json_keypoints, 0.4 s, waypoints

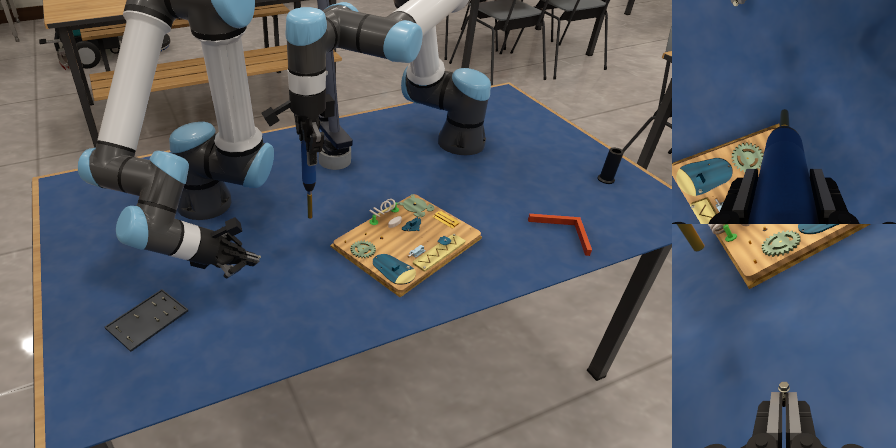R 410 -389 78, -6 78 -62, 96 -12 -25, 2. L 354 -215 286, 0 0 -100, -100 4 0, 32. Camera 1337 -578 925, -71 31 -63, 40 92 1
{"right": {"points": [417.6, -482.7, 152.8, 399.8, -387.8, 80.8, 421.0, -390.4, 75.4]}, "left": {"points": [354.4, -214.7, 406.3, 328.0, -213.8, 286.4, 379.9, -215.7, 286.2]}}

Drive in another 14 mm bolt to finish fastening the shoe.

{"right": {"points": [413.5, -407.7, 120.1, 376.2, -300.9, 78.6, 395.7, -296.8, 76.6]}, "left": {"points": [354.3, -214.1, 407.3, 343.9, -214.1, 287.4, 363.9, -214.8, 287.3]}}
